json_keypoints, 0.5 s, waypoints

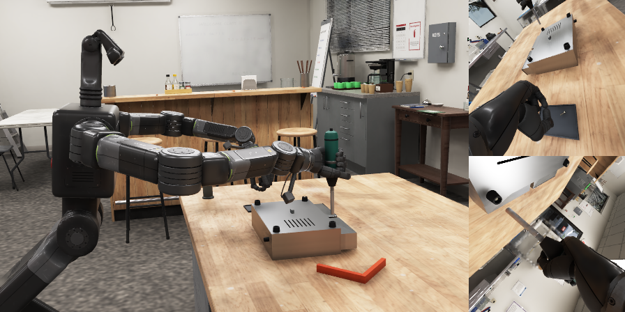R 734 -306 1000, 93 -35 -8, 33 92 -19, 0, tips 37 65 103, 19 34 73, 5 33 73, -9 28 70, -21 27 69. L 580 190 823, -8 -7 -99, -47 88 -3, 0, tips 18 -39 104, 19 -56 105, 6 -43 71, -10 -40 64, -21 -39 58. Base. Camera 179 -1571 1303, 17 97 -19, 98 -18 -4
{"right": {"points": [622.4, -264.0, 1009.7, 731.0, -315.2, 1001.6, 737.6, -296.7, 997.7], "thumb": [36.5, 64.8, 102.7], "index": [19.4, 34.1, 73.3], "middle": [5.5, 32.5, 73.2], "ring": [-8.7, 27.9, 70.0], "little": [-20.7, 27.3, 69.1]}, "left": {"points": [588.9, 198.4, 942.5, 575.0, 198.8, 822.9, 584.4, 181.1, 823.4], "thumb": [17.8, -39.0, 103.9], "index": [19.0, -55.7, 105.3], "middle": [6.4, -43.5, 71.4], "ring": [-9.8, -40.2, 63.7], "little": [-21.0, -39.5, 57.6]}, "base": [0.0, 0.0, 0.000]}

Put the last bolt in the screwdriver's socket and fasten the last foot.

{"right": {"points": [622.1, -263.5, 1011.0, 730.8, -314.7, 1002.1, 737.3, -296.2, 998.3], "thumb": [33.4, 72.5, 97.8], "index": [22.4, 45.1, 54.3], "middle": [5.5, 44.4, 56.0], "ring": [-10.3, 41.9, 49.2], "little": [-22.7, 41.3, 47.1]}, "left": {"points": [599.1, 212.1, 875.6, 559.8, 191.3, 763.7, 569.6, 173.9, 765.3], "thumb": [17.8, -36.6, 106.3], "index": [18.2, -58.1, 108.1], "middle": [6.5, -43.0, 73.7], "ring": [-9.7, -40.7, 66.0], "little": [-20.9, -38.8, 59.7]}, "base": [-0.1, 0.2, 0.000]}
